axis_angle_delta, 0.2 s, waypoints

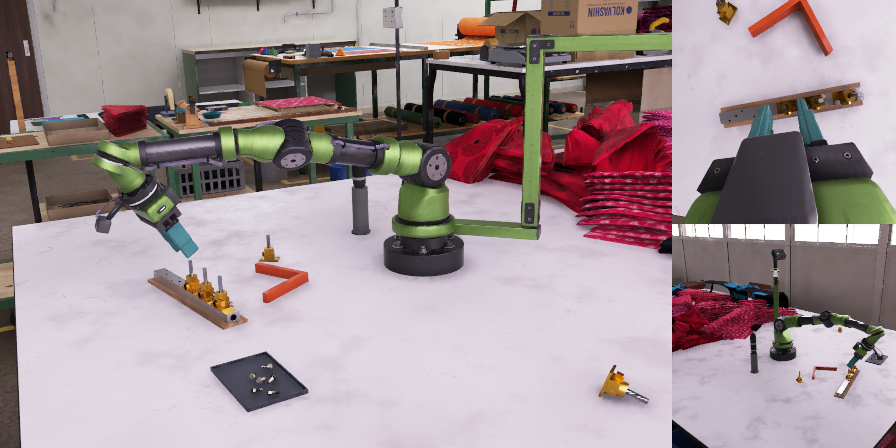R 329 -375 114, -44 27 -86, 53 85 -1, 37. Camera 1451 399 540, -89 -36 -29, -37 93 -4

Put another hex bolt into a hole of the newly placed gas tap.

position: 0.0 0.0 0.7; rotation: -0.50 -0.64 0.58 0.1
